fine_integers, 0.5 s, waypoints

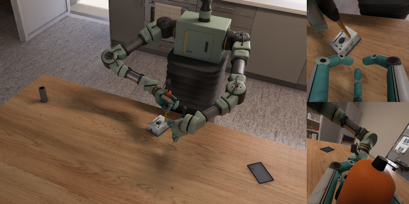R 485 8 202, 61 79 3, 78 -60 -14, 0, tips 0 0 136, -15 -16 79, 1 -1 85. L 507 25 84, -52 -43 -74, -71 70 10, 26, tips 0 21 133, 18 -10 132, -18 -10 132. Base. Camera 1637 313 1158, -74 -27 -61, -37 93 4
48522,809,20237,-16616,-6761,-16052,0,0,9,13580,-1511,-1582,7933,136,-145,8545,50653,2461,8407,9807,-22127,2531,2590,0,2106,13253,1787,-1040,13222,-1835,-1044,13230,0,0,0

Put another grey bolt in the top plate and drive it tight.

48522,710,19601,-16698,-6786,-16001,126,0,23,13572,1800,225,1941,-1265,1356,1946,50645,2441,8412,9806,-22125,2531,2593,0,2099,13253,1792,-1051,13215,-1849,-1042,13223,-10,0,0
